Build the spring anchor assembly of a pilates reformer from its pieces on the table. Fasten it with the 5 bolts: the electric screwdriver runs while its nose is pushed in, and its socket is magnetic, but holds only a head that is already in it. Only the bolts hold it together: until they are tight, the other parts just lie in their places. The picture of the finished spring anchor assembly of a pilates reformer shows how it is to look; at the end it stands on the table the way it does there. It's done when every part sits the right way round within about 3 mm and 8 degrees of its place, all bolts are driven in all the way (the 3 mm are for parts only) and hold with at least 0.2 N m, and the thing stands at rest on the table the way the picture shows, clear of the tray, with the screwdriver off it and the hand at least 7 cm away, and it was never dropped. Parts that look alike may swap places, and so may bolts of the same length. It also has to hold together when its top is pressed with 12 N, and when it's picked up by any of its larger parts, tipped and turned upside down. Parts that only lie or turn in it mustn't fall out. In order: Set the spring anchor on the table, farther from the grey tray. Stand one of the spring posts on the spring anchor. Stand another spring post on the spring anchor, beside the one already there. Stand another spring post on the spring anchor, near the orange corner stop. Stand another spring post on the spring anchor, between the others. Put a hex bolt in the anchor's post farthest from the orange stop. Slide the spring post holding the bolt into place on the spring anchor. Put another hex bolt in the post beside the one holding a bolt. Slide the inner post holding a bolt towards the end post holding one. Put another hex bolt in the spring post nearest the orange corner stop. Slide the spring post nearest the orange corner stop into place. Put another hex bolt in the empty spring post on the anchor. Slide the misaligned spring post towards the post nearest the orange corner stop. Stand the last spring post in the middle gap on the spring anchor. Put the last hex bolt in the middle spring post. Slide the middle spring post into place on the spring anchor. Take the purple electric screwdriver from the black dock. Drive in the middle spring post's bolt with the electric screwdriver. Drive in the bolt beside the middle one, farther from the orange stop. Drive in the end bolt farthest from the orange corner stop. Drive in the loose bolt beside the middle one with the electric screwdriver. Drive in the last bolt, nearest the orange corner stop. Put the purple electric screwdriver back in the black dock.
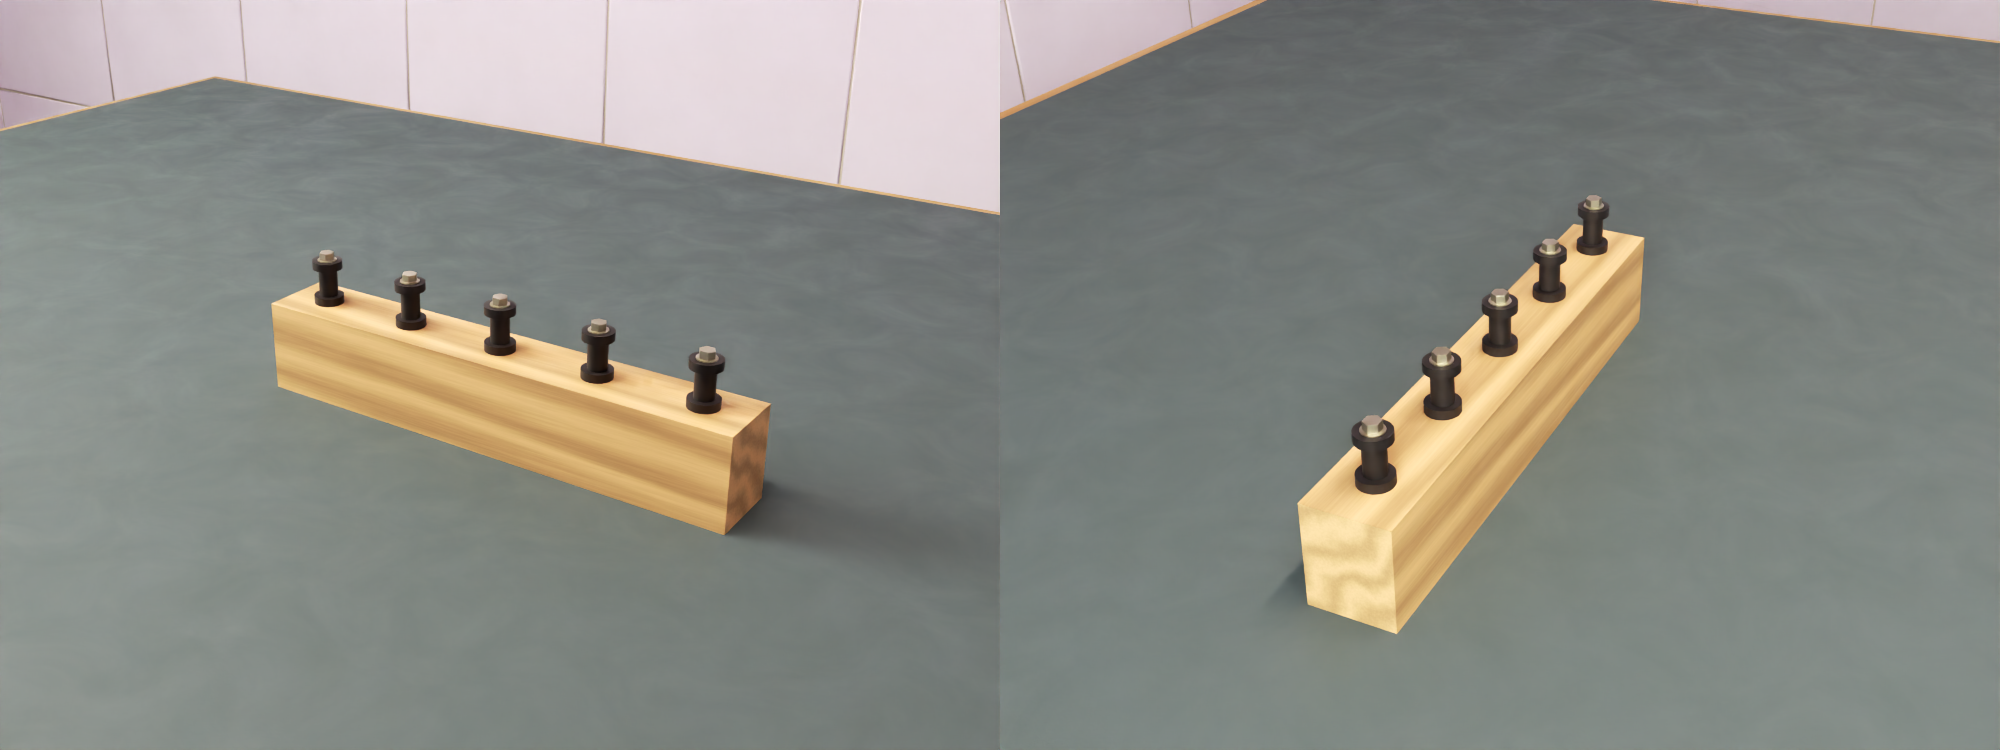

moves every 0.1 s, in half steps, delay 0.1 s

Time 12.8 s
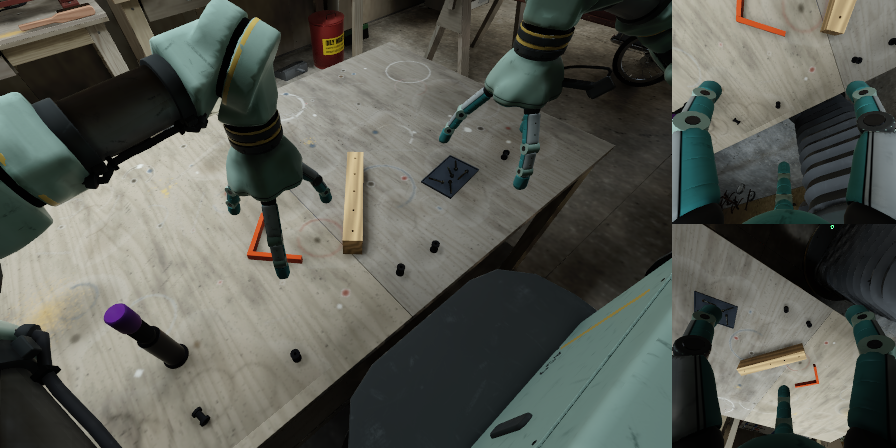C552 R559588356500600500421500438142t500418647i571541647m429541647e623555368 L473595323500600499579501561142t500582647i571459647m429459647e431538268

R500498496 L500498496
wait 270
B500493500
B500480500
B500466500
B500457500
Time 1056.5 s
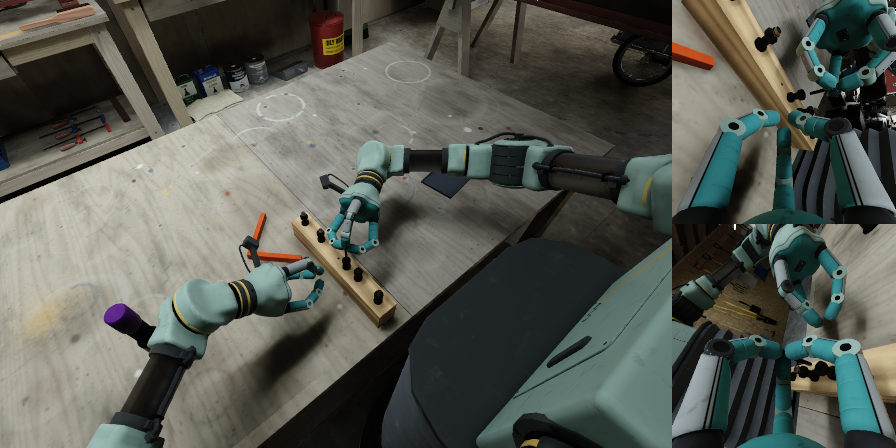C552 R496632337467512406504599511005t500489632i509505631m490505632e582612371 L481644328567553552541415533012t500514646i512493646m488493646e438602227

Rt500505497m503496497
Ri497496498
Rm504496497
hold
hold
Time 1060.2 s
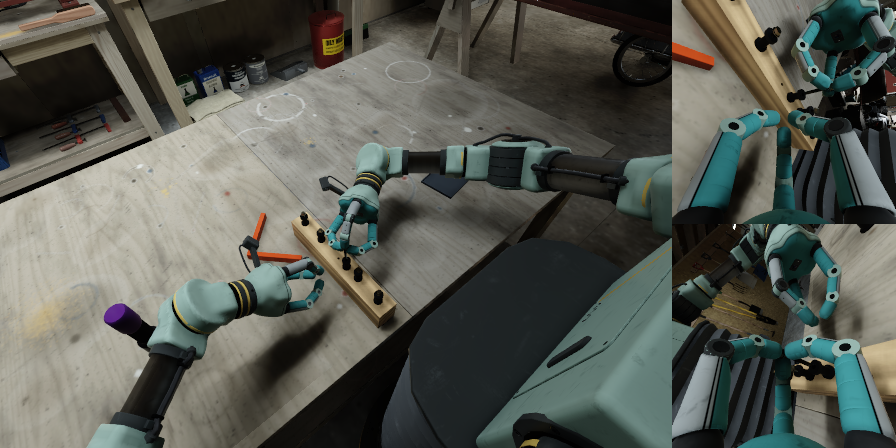C552 R496635337467512406504599511005t500489632i509505632m490504632e581613371 L481644328567553552541415533012t500514646i512493646m488493646e438602227

R504506498
R504506496
hold
R504502498
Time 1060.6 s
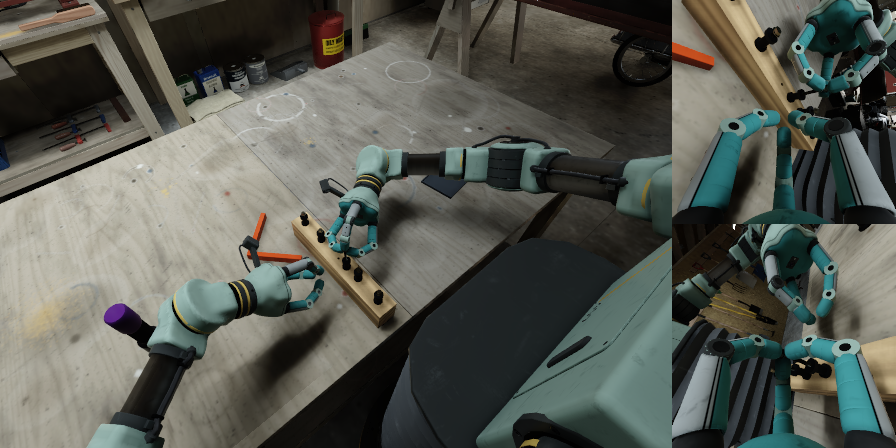C552 R496636337467512406504599511005t500489632i509505632m490504632e581613370 L481644328567553552541415533012t500514646i512493646m488493646e438602227

R504500498
hold
hold
Rt500504497
hold
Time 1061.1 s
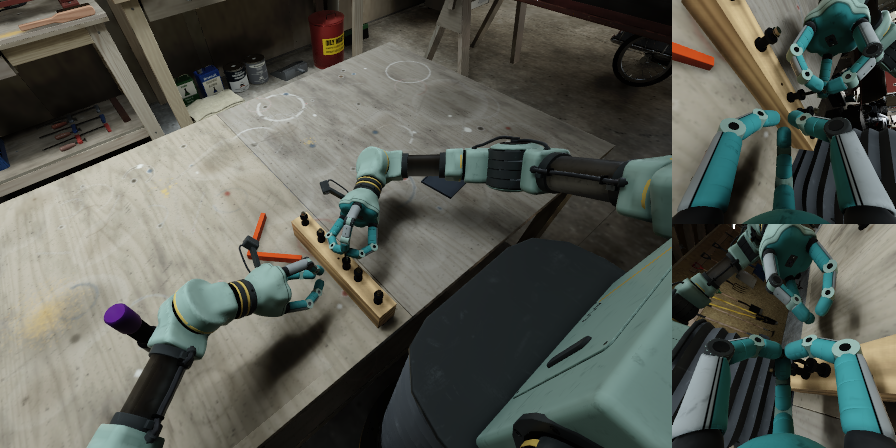C552 R496637337467512406504599511005t500489632i509505632m490504632e581614370 L481644328567553552541415533012t500514646i512493646m488493646e438602227

hold
hold
Rt500505497
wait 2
Rt500504497
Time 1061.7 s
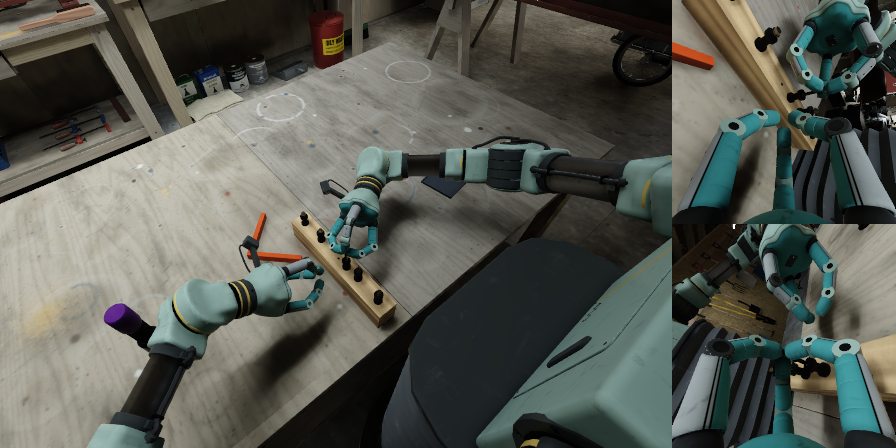C552 R496637337467512406504599511005t500489632i509505632m490504632e581614370 L481644328567553552541415533012t500514646i512493646m488493646e438602227

hold
hold
Rt500505497
hold
hold
hold
Rt500504497
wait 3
R504498498t500505497
R504500498500500502500i497496497
R504504500
R506508500500500504500
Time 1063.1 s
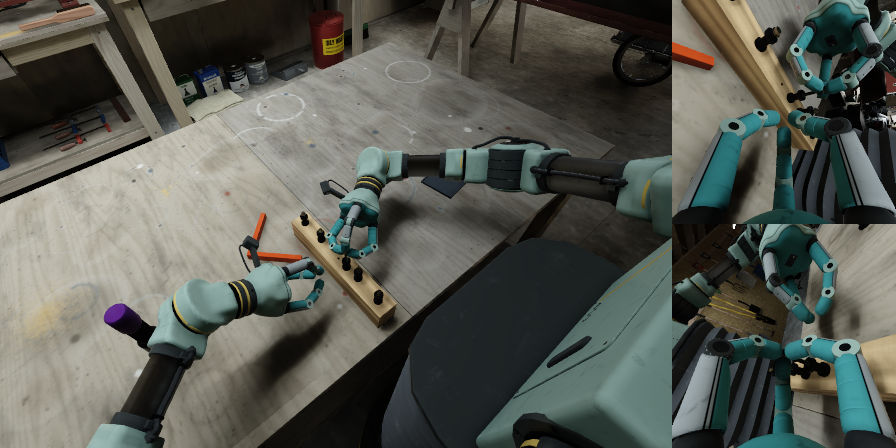C552 R496637337467512406503599511005t500489632i509505631m490504632e581614370 L481644328567553552541415533012t500514646i512493646m488493646e438602227

R506510500498500504500
R506512500498500504500
R504512500
R502510500
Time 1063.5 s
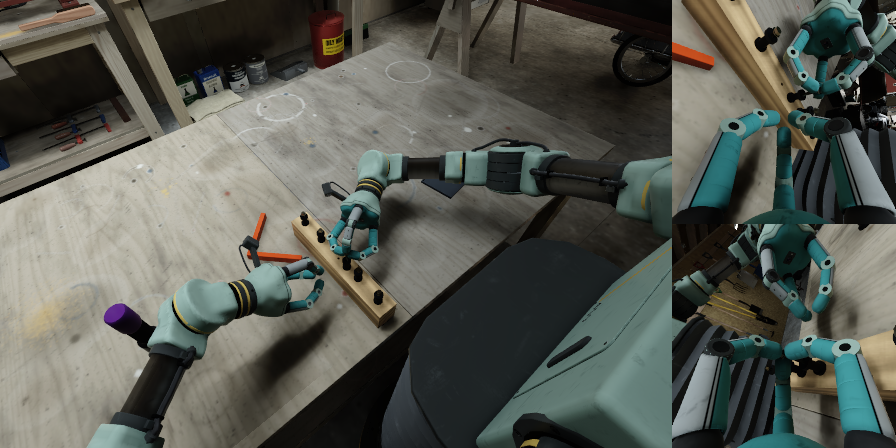C552 R497639337467511406502599511005t500489632i509505631m490504632e581615369 L481644328567553552541415533012t500514646i512493646m488493646e438602227

R502510500500500502500
R502508500m503497498
R502506500
R502504498
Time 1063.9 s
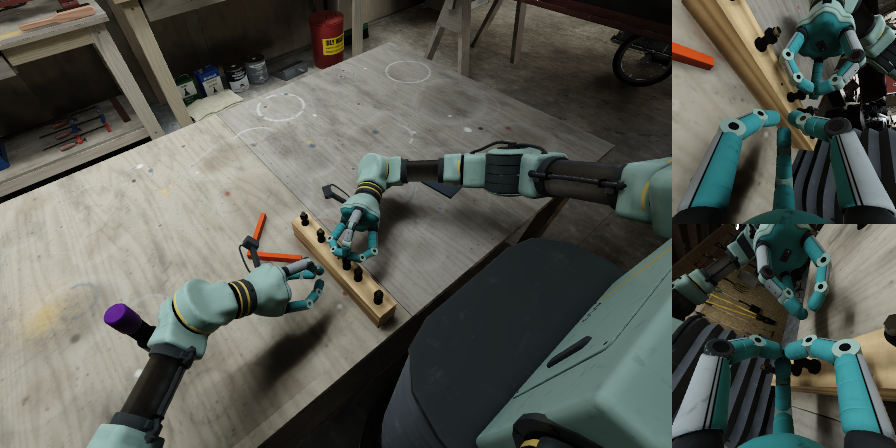C552 R496641337467510406501599510005t500489632i509505631m490504632e580615368 L481644328567553552541415533012t500514646i512493646m488493646e438602227

hold
hold
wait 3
Rt500504498
Ri498497498
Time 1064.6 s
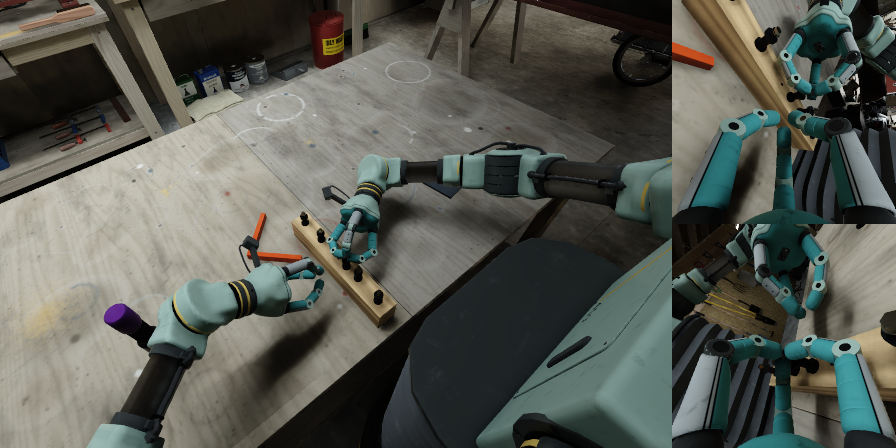C552 R496641337467510406501599510005t500489632i509505631m490504632e580615368 L481644328567553552541415533012t500514646i512493646m488493646e438602227

hold
hold
Rm502497498
hold
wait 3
